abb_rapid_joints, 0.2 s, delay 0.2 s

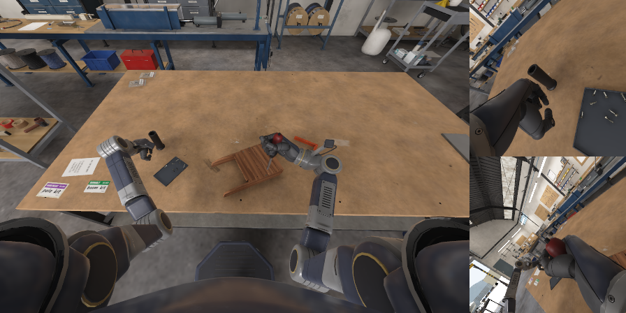R joints 6 8 14 96 90 -85 11, 437 -79 282, -23 97 3, 97 23 6, 0, tips 35 65 102, 20 38 68, 6 37 68, -9 32 64, -22 31 61. L joints 20 27 14 77 10 -70 -26, 547 410 74, 0 -1 -100, -99 -16 0, 1, tips 18 -36 106, 18 -58 108, 6 -44 74, -10 -40 66, -22 -40 59. Torso joints 608. Base. Head 0 55. Camera 106 1 698, 57 0 -82, 0 -100 0
T_ROB_R: MoveAbsJ [5.6,7.7,13.7,95.6,90.5,-84.9,11.2], vmax, fine, tool0;
T_ROB_R: g_MoveTo 0.0;
T_ROB_R: Set_thumb [34.9,65.4,101.9];
T_ROB_R: Set_index [20.1,38.2,68.0];
T_ROB_R: Set_middle [6.0,36.7,67.9];
T_ROB_R: Set_ring [-8.7,31.9,63.5];
T_ROB_R: Set_little [-21.7,30.7,61.2];
T_ROB_L: MoveAbsJ [20.0,27.1,14.0,77.4,9.9,-70.1,-25.7], vmax, fine, tool0;
T_ROB_L: g_MoveTo 0.6;
T_ROB_L: Set_thumb [17.5,-35.5,106.0];
T_ROB_L: Set_index [18.5,-58.4,107.9];
T_ROB_L: Set_middle [6.2,-43.9,74.4];
T_ROB_L: Set_ring [-10.1,-40.2,65.9];
T_ROB_L: Set_little [-21.7,-39.6,59.2];
Set_torso [607.6];
Set_base [0.0,0.0,0.0];
Set_head [-0.1,54.9];

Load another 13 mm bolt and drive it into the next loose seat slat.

T_ROB_R: MoveAbsJ [5.7,7.9,13.7,95.7,90.2,-85.0,11.2], vmax, fine, tool0;
T_ROB_R: Set_thumb [34.0,69.6,99.0];
T_ROB_R: Set_index [21.2,46.3,55.0];
T_ROB_R: Set_middle [6.3,42.7,56.9];
T_ROB_R: Set_ring [-9.7,41.9,54.5];
T_ROB_R: Set_little [-22.7,41.7,47.3];
T_ROB_L: MoveAbsJ [6.1,16.6,14.1,89.0,-14.5,-69.8,21.4], vmax, fine, tool0;
T_ROB_L: g_MoveTo 0.8;
T_ROB_L: Set_thumb [17.5,-35.6,106.0];
T_ROB_L: Set_index [18.0,-58.1,107.9];
T_ROB_L: Set_middle [6.4,-43.9,74.4];
T_ROB_L: Set_ring [-10.2,-40.1,65.9];
T_ROB_L: Set_little [-21.6,-39.6,59.3];
